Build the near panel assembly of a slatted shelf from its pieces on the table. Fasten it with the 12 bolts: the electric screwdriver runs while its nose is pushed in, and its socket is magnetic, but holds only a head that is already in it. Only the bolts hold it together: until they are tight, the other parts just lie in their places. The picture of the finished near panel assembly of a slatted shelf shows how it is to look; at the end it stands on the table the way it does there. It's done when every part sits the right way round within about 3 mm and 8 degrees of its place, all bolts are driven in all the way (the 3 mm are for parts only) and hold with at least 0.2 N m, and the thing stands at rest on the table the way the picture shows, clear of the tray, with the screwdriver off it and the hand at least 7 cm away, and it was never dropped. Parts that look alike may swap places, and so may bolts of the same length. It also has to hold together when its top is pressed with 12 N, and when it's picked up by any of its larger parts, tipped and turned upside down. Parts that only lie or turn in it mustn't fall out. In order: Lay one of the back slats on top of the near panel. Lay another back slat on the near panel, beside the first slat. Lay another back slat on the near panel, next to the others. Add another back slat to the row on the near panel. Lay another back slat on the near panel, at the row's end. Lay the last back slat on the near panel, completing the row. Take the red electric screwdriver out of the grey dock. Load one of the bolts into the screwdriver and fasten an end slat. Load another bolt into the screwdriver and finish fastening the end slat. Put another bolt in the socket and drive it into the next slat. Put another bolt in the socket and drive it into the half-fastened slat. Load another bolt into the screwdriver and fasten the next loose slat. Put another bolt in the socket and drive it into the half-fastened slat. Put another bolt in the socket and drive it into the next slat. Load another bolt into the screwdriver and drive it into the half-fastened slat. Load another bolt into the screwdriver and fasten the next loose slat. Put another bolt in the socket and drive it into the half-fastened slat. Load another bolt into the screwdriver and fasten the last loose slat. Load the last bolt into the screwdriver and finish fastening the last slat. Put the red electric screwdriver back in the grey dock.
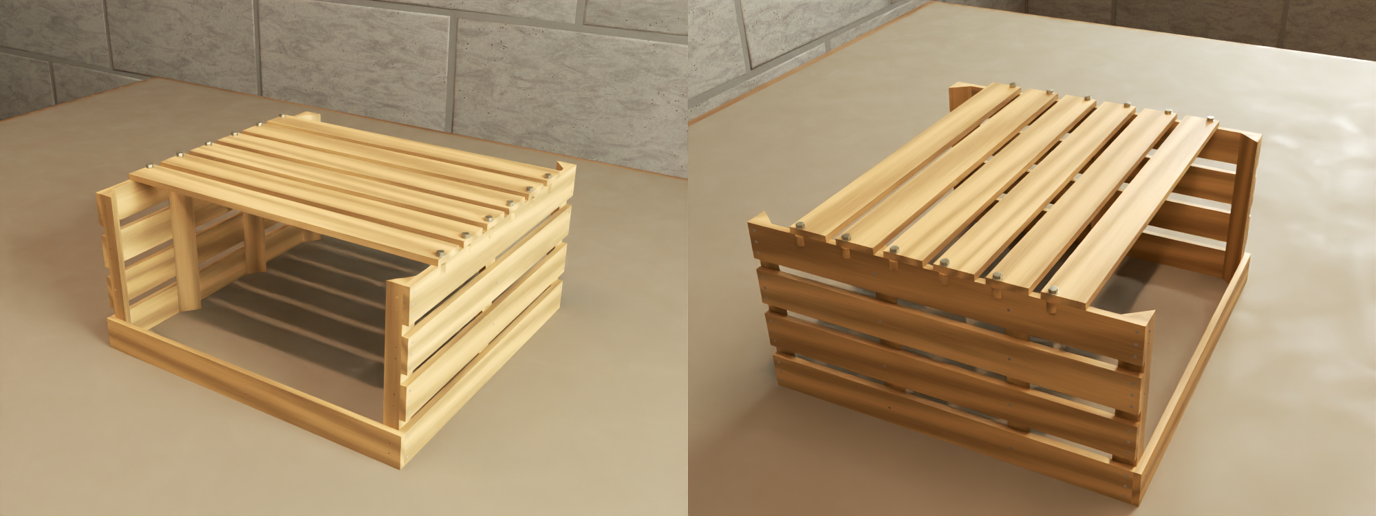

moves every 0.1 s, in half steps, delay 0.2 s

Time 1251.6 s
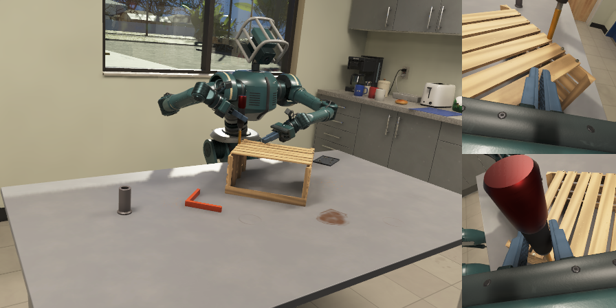C517 R522590663584548525529499404029e437591708 L545615674421536450447500585004e629590764

hold
hold
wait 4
R500506500
R500504500
R500500500502496501500 L500508500
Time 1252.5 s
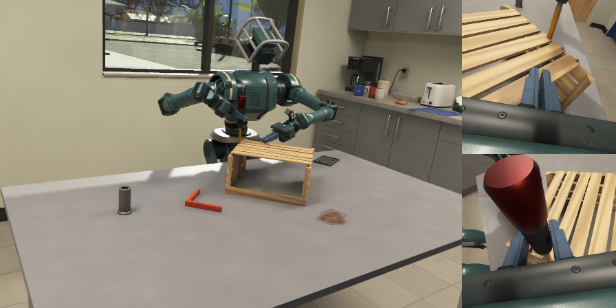C517 R522590663584548525529499404029e437591708 L545615674421536450447500585004e629590764

R500498500502492501500
R502498501501490503500
R500492500500490500500
R498484499
R497476501
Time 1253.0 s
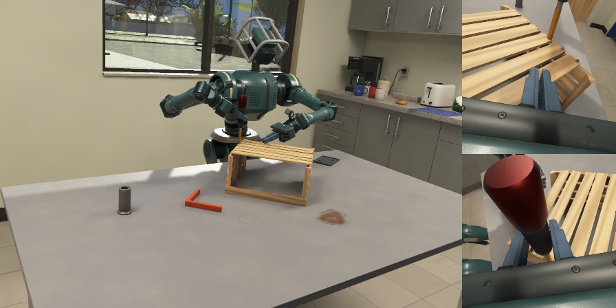C517 R522589663582548531536500407029e441593705 L545615674421536450447500585004e629591764

R499478502
R500482500
R501490498
hold
hold
